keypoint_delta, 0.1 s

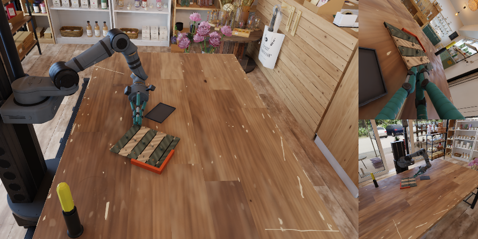R -144 771 999, 8 27 -96, 6 -96 -27, 9. Base. Camera 802, 4 60 80, 100 -6 0

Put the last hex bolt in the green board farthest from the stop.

R500502500500495499500504501 B500500500
